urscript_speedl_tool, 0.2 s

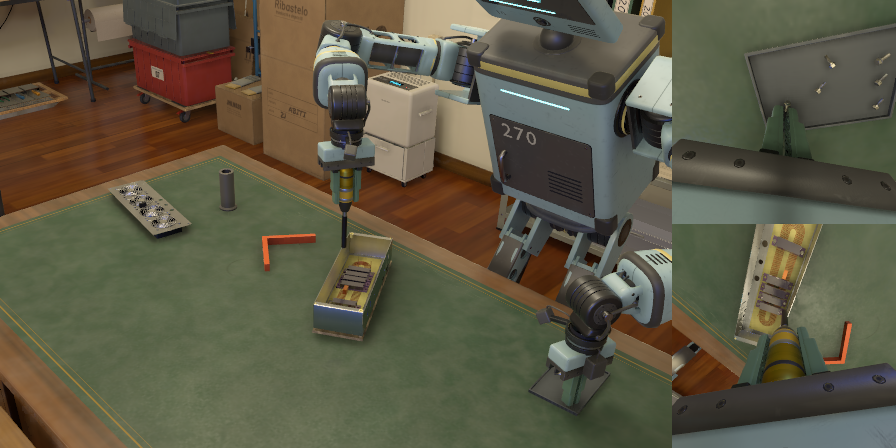R 34 701 1400, 1 100 -3, -95 0 -30, 32. L 443 903 1011, 0 100 0, 90 0 44, 5. Base. Camera 918, 1 48 88, 100 -2 0

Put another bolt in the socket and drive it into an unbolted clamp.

speedl(in_tool([0.000, 0.000, 0.000, 0.00, 0.00, 0.00]), a=5) # right
rq_move(254) # right
speedl(in_tool([0.005, 0.000, 0.000, 0.00, 0.00, 0.00]), a=5) # left
rq_move(238) # left
set_base([0.000, 0.000, 0.00])
